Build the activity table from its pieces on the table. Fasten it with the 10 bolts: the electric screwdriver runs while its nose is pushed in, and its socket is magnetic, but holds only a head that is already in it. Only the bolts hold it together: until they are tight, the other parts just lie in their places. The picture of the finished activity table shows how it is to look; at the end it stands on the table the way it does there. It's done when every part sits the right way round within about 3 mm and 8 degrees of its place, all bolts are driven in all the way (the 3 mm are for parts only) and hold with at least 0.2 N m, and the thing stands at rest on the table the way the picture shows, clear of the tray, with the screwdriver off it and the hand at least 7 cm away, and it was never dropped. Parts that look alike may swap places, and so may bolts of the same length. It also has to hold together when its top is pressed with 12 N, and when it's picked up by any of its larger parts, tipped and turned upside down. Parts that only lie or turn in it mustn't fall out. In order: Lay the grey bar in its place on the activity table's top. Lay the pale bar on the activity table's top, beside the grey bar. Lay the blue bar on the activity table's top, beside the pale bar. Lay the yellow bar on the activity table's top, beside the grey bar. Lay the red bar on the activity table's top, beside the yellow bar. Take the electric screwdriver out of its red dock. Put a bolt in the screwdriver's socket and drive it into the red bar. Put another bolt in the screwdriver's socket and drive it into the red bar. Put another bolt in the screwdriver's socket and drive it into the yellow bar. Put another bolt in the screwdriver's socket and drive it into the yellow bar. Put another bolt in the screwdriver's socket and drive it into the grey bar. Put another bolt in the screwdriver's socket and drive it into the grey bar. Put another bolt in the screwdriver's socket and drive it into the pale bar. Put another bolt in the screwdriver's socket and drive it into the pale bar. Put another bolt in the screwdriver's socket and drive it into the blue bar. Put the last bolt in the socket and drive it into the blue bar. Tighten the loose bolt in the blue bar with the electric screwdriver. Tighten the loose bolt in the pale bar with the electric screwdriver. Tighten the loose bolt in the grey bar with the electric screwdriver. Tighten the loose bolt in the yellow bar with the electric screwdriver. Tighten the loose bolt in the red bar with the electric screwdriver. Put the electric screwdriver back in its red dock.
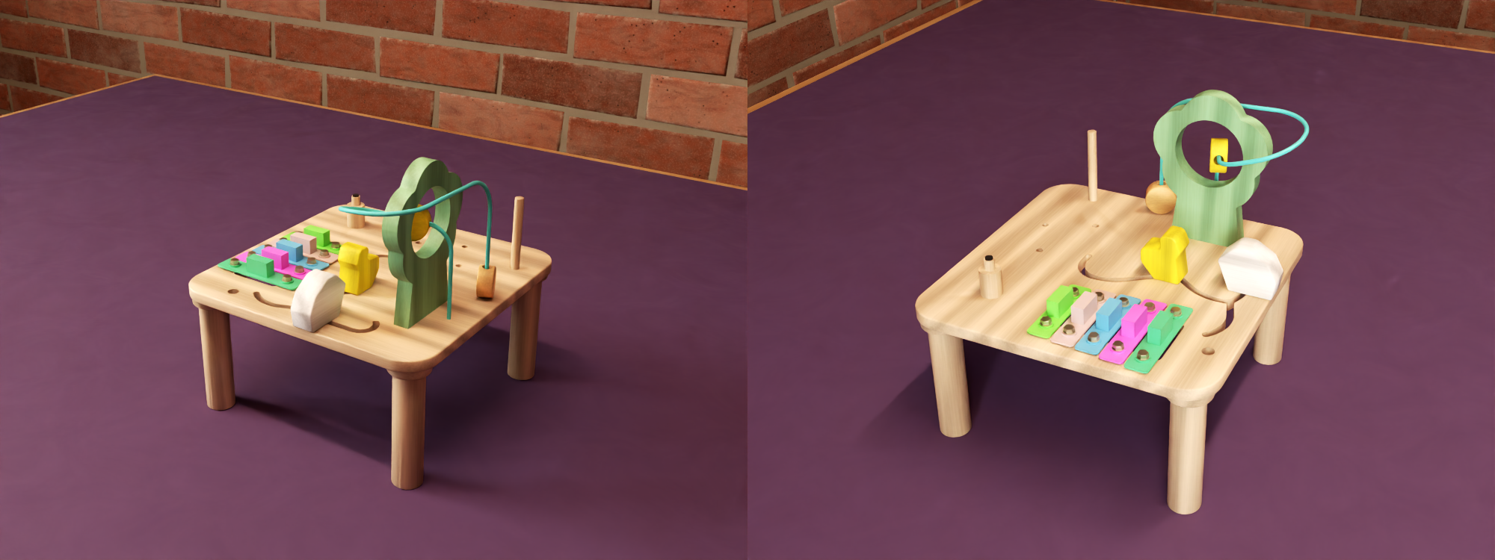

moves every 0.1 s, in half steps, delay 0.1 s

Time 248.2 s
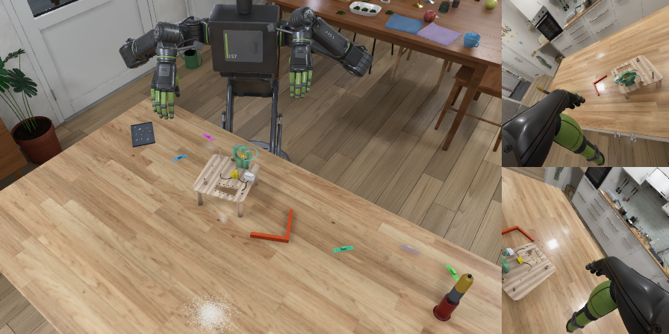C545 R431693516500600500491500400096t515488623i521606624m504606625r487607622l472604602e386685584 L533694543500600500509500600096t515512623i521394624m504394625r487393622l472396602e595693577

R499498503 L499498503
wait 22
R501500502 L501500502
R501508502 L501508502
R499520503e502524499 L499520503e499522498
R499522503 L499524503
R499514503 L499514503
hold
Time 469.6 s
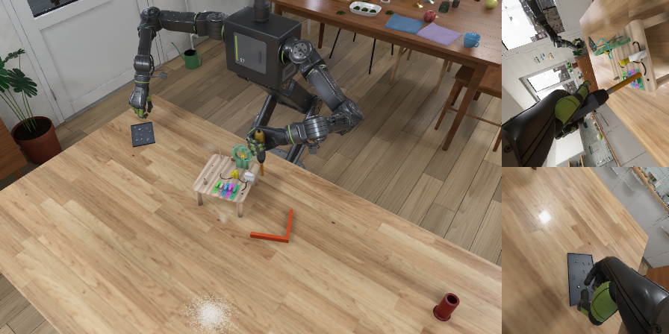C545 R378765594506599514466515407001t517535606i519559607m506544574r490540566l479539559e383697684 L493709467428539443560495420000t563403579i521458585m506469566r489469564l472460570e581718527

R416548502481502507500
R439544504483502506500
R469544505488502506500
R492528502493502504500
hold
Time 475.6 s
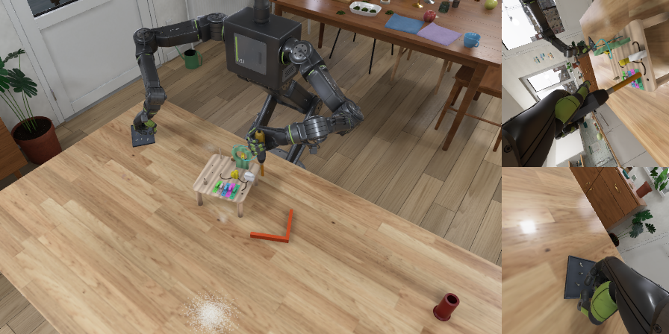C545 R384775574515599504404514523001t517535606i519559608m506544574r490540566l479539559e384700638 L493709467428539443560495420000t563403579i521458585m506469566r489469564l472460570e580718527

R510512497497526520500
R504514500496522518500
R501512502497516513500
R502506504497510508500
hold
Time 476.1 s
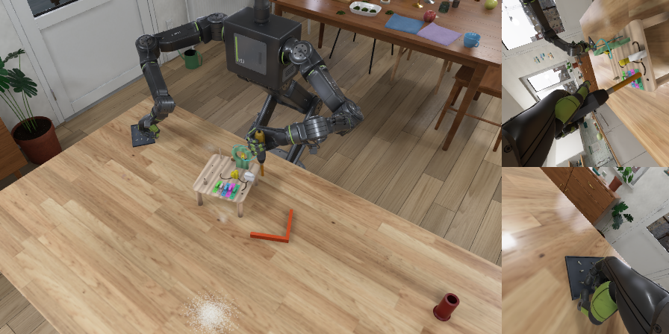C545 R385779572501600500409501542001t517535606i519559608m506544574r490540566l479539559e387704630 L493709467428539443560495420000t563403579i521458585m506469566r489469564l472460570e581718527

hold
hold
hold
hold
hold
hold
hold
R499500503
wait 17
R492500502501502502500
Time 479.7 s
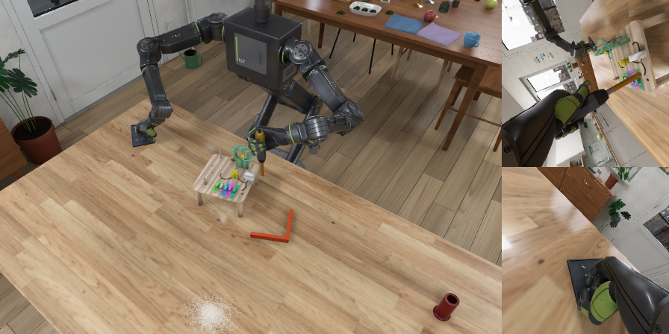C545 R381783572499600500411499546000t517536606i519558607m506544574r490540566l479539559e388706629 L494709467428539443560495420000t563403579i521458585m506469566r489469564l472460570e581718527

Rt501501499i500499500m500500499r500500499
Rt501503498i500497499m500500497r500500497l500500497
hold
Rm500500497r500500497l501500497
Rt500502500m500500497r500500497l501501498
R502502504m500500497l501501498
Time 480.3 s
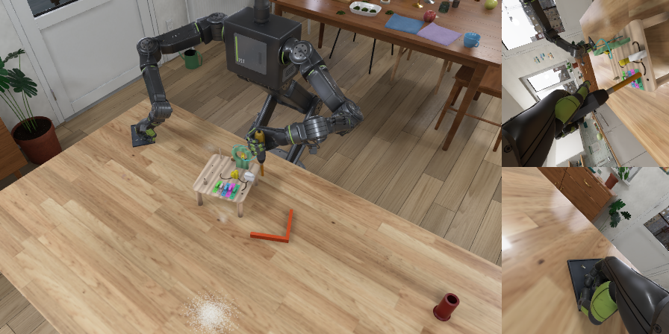C545 R381783572499600500411499546000t518538604i519556606m507544571r490540563l479539557e388706629 L493709467427539443560495420000t563403579i521458585m506469566r489469564l472460570e580718527

Rm500500497r500500497l500500498
Ri500499501m500500497r500500497l500500498
R502500504m500500497
R502492504m500501498r499501499l500501499
R502482504m500501500
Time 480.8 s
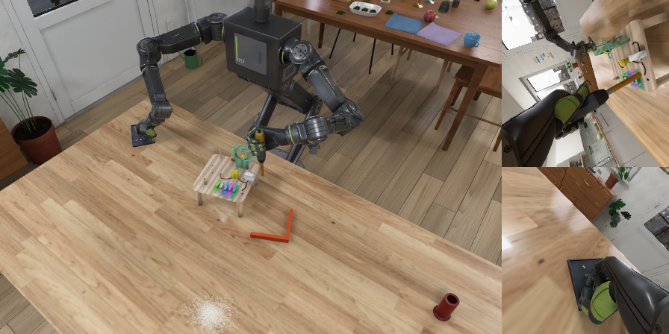C545 R381783572499600500411499546000t518539605i519555606m507544566r491540559l479540553e388706629 L493709467428539443560495420000t563403579i521458585m506469566r489469564l472460570e580718527

R500474504t500501501m500500501l500500501
R499500503t500500501m500500502r500501501
hold
Rt500501500i500499500m500500502l500500501
hold
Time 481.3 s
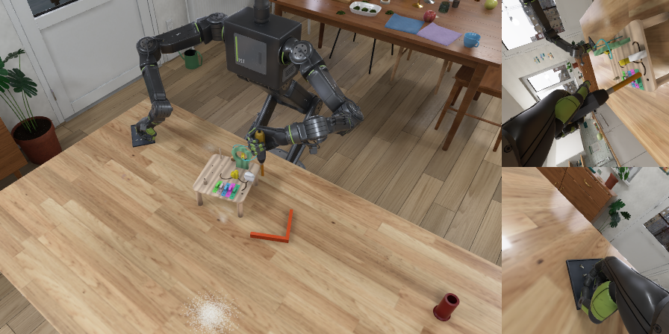C545 R382782572500600501411499546000t518539605i519555607m507544567r490541560l479540554e388706629 L493709467428539443560495420000t563403579i521458585m506469566r489469564l472460570e581718527

hold
Rr500500501
hold
R505492506t500499500m500500501l501499501
R510486511t500498501i500502501m500499503r500500502l500500502
R511482512t499496501i499504501m499500505l500500502
R511484512i499504501m499500505r500500502l500500502
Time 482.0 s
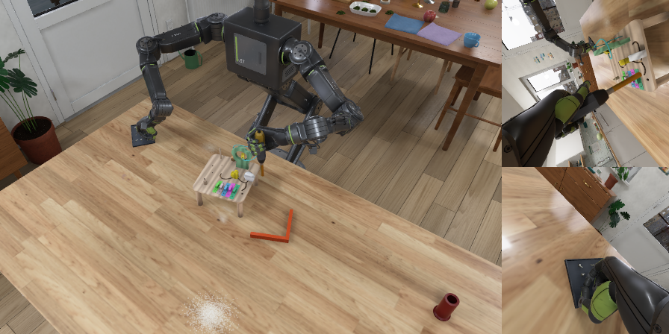C545 R383780573499600500411499546000t518539606i519554607m507544569r490541561l479540556e387705630 L493709467428539443560495420000t563403579i521458585m506469566r489469564l472460570e581718527

R507488510t500497500m500500502r500500502l500500502
Ri500501500m500500502r500500502
Rm500500501
Rr500499501
Rr500499501l501499501
hold
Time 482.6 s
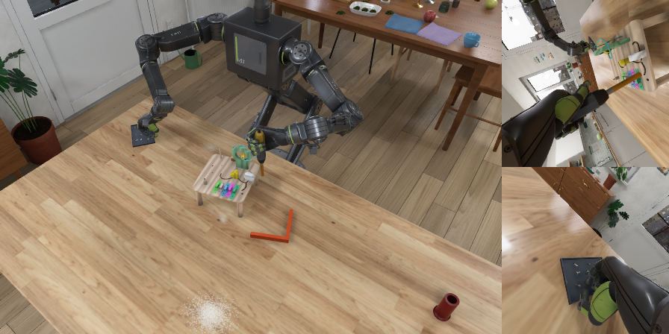C545 R384778574500600500411499546001t518535606i518559608m506543574r490541565l479540559e387704631 L493709467428539443560495420000t563403579i521458585m506469566r489469564l472460570e581718527

Rr500500501
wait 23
R501494502500504500500
R502486504500510500500
R499482512500516500500
R497486524500522500500
R498492537500528500500
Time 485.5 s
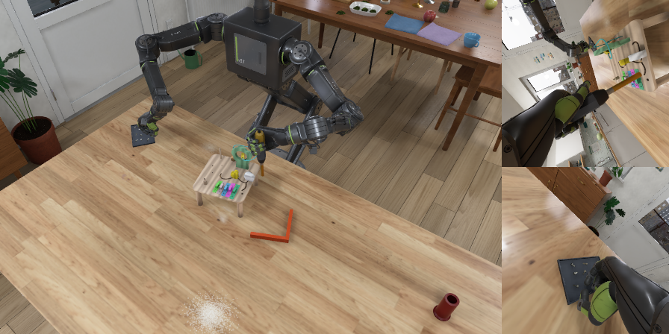C545 R384776575500600501414499552001t518535606i518559608m506543574r490541566l479539559e387703630 L493709467428539443560495420000t563403579i521458585m506469566r489469564l472460570e581718527

R501496547500532500500e492488515
R504500543500530500500e496480509 Le497500499
R503506532500528500500e500482500
R502512517499524498500
R500520509500518500500
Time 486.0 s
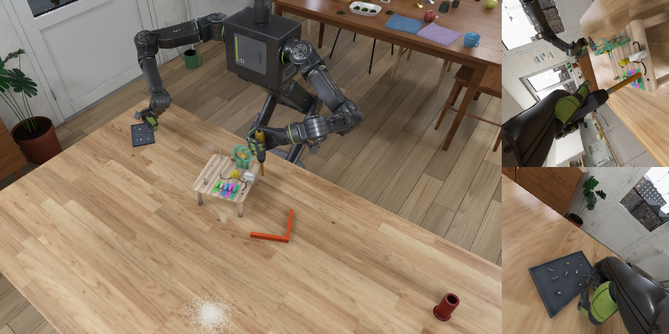C545 R385776584499600500431499572001t518535606i518559608m506543574r490541566l479539559e385700633 L493708467427538443560495420000t563403579i521458585m506469566r489469564l472460570e581718527

R497514504500510500500
hold
hold
hold
hold
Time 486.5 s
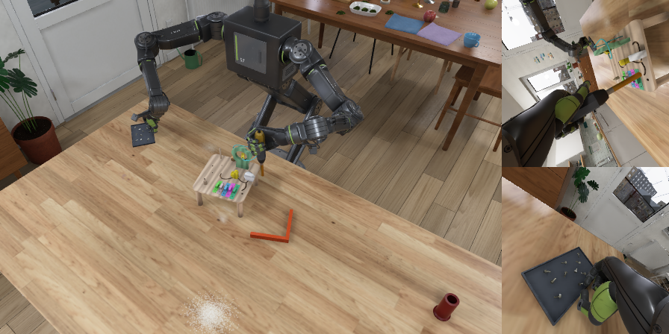C545 R384779585500600500438499578001t518535606i518559608m506543574r490541566l479539559e386702632 L493709467427539443560495420000t563403579i521458585m506469566r489469564l472460570e581718527

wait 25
R499496503500498500500
R498486505500494500500
R493478513500488500500
R487480527500480500500
R483488538499476498500
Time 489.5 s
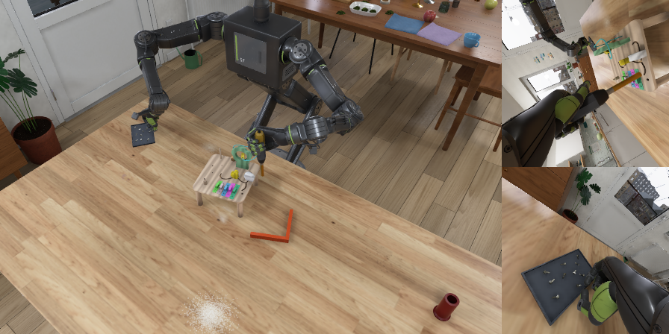C545 R384777586500600501434499575001t518535606i518559608m506543574r490541566l479539559e385700634 L493709467428539443560495420000t563403579i521458585m506469566r489469564l472460570e581718527

R482498536499476498500
R486508525500478500500
R493514513500484500500
R497516504500490500500
hold
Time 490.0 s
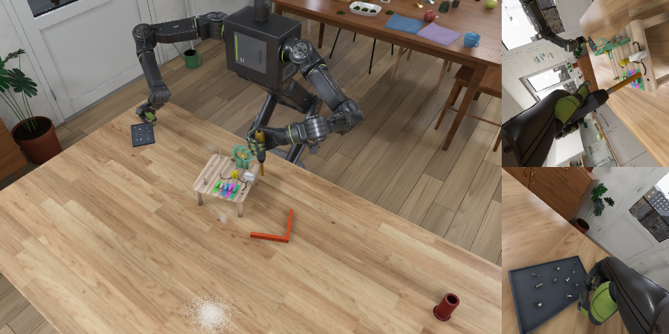C545 R380777593500600500420500560001t518535606i518559608m506543574r490541566l479539559e382698644 L493709467428539443560495420000t563403579i521458585m506469566r489469564l472460570e581718527

R501502502
hold
hold
R499498503
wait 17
R491504500
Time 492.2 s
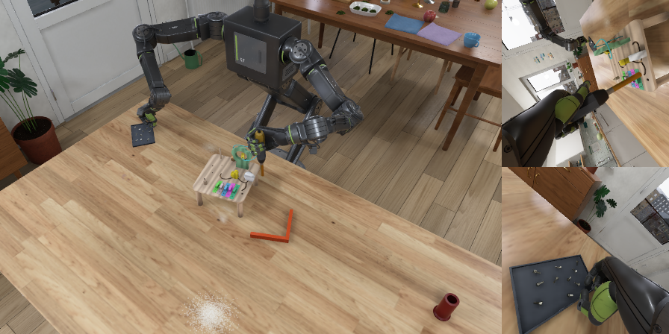C545 R380779593500600501419500559001t518535606i518559608m506543574r490541566l479539559e382699644 L493709467428539443560495420000t563403579i521458585m506469566r489469564l472460570e581718527

R482512496
R484518495
R490518498
R496514500
R498510501
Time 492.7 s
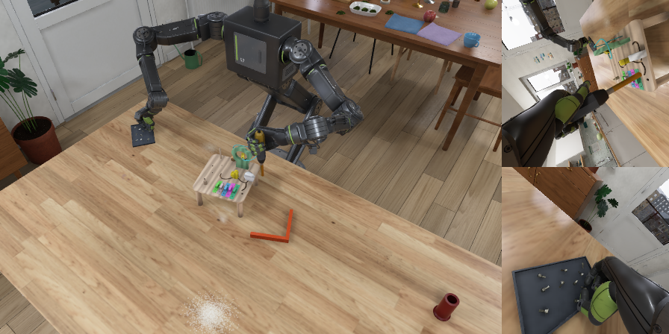C545 R377783591500600501419500559001t518535606i518558608m506543574r490541566l479539559e382700642 L493709467428539443560495420000t563403579i521458585m506469566r489469564l472460570e581718527

hold
hold
Rt500503500i500498501
Rt500504500i500496501
hold
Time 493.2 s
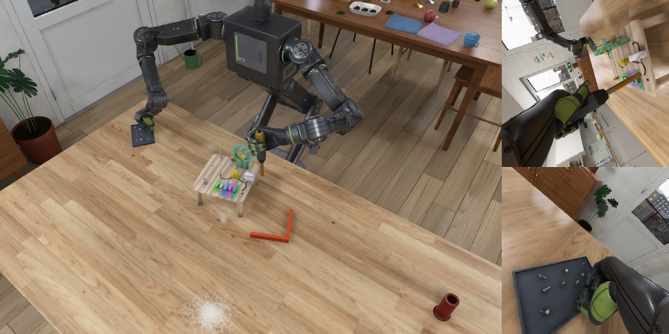C545 R377783591500600500419499559000t518537606i519557607m506543574r490541566l479539559e383701642 L493709467427539443560495420000t563403579i521458585m506469566r489469564l472460570e581718527

Ri500496501
Rt500498500i500500501
Rt500501499i500498499m500500498r500500498l500500499
Rt500503498i500497499m500500497r500500497l500500497
Rm500500497
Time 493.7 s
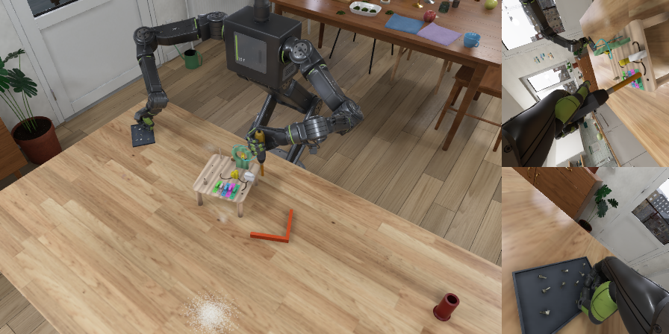C545 R377783591500600500419499559000t518538605i519554606m506543573r490541565l479539559e383701642 L493709467427539443560495420000t563403579i521458585m506469566r489469564l472460570e580718527

Ri500498500m500500497r500500497l501500497
R504496503t500501500i500499501m500500497r500500497
R504486503m500500497l500501498
R501478502m500500497r500501498
R501476502
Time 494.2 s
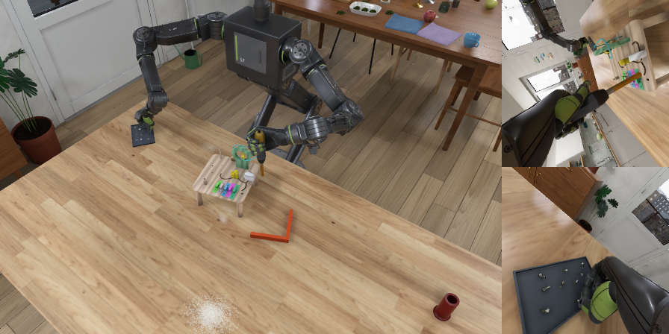C545 R377781591500600501419500559000t518539605i519553607m506544568r490540561l479540555e382701642 L493709467428539443560495420000t563403579i521458585m506469566r489469564l472460570e581718527

R501482502m500501500
Rm500500501l500500501
Rr500500501
Rt500501500m500500501
Rm500500501
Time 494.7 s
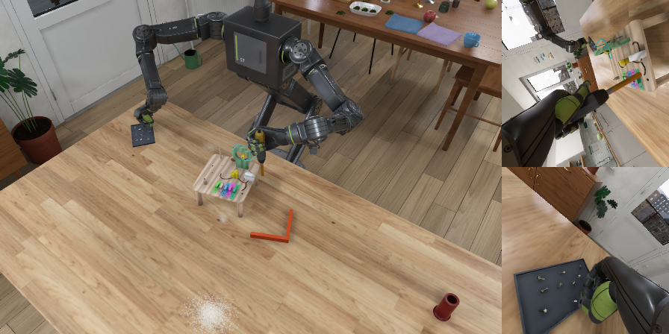C545 R377779591500600500419500559000t518540605i519553607m506544568r490541560l478540555e382699643 L493709467428539443560495420000t563403579i521458585m506469566r489469564l472460570e581718527

hold
hold
Rm500500501
Rr500500501
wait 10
Rl501499501
hold
hold
hold
R499496503499502498500 L498486505500502500500
R499488503496508493500 L496468506501504502500
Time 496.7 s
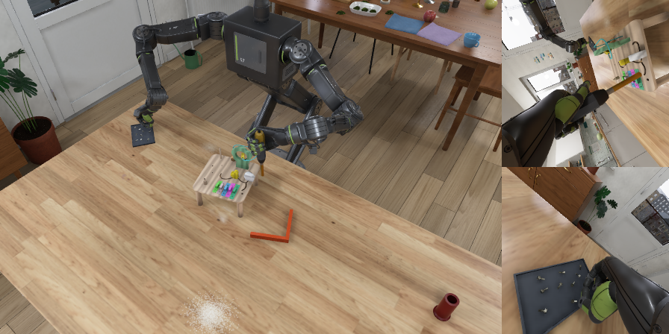C545 R377779591500600501419500559000t518540606i519553607m506544569r490541562l479539556e382699643 L493709467428539443560495420000t563403579i521458585m506469566r489469564l472460570e581718527

R497480504495514485500 L494444510502506504500
R497474504494518479500 L491420518500510504500
R500470500492522475500 L481408530501514506500r500499496
R505472497491524473500 L468414543501516506500
R511474495493524472500 L452432556501518506500
